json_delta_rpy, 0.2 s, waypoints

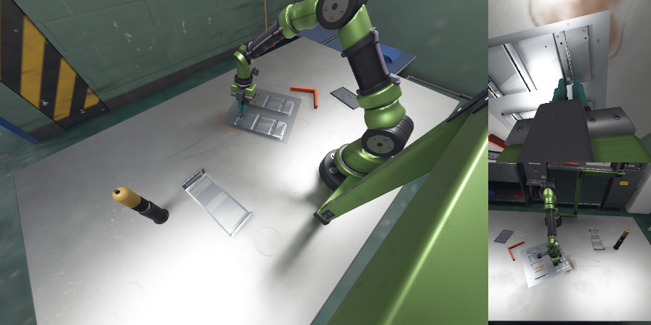R 479 62 27, 0 1 -100, 90 44 0, 16. Camera 31 455 531, 39 -35 -85, -66 -75 0

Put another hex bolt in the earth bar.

{"arm": {"position": {"x": 0.0, "y": 0.0, "z": 4.1}}}
